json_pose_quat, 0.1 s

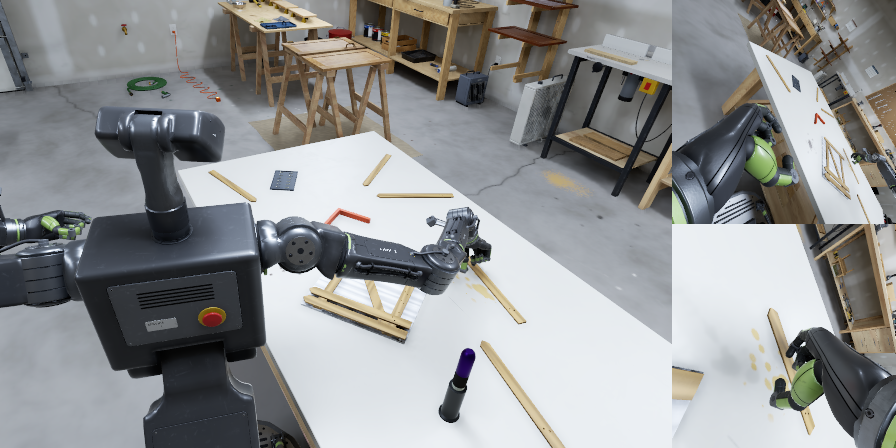R 246 -791 41, -31 -3 -95, 55 -82 -16, 23, tips 17 21 106, 17 73 108, 7 43 74, -10 40 66, -22 39 60. L 400 259 243, -21 -96 -19, -95 16 27, 24, tips 16 -20 107, 16 -74 107, 6 -43 74, -10 -40 66, -21 -39 59. Base. Camera -635 -110 942, 78 -22 -59, -24 -97 4
{"right": {"position": [0.246, -0.791, 0.041], "rotation": [0.034, -0.941, -0.298, 0.155], "gripper": 0.023, "thumb": [0.017, 0.021, 0.106], "index": [0.017, 0.073, 0.108], "middle": [0.007, 0.043, 0.074], "ring": [-0.010, 0.040, 0.066], "little": [-0.022, 0.039, 0.060]}, "left": {"position": [0.400, 0.259, 0.243], "rotation": [0.546, 0.562, -0.529, 0.325], "gripper": 0.024, "thumb": [0.016, -0.020, 0.107], "index": [0.016, -0.074, 0.107], "middle": [0.006, -0.043, 0.074], "ring": [-0.010, -0.040, 0.066], "little": [-0.021, -0.039, 0.059]}, "base": [0.000, 0.000, 0.000]}

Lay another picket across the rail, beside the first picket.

{"right": {"position": [0.243, -0.804, 0.034], "rotation": [0.024, -0.967, -0.227, 0.114], "gripper": 0.022, "middle": [0.007, 0.044, 0.073]}, "left": {"position": [0.403, 0.257, 0.243], "rotation": [0.547, 0.564, -0.519, 0.337], "thumb": [0.016, -0.019, 0.107], "little": [-0.021, -0.039, 0.060]}}
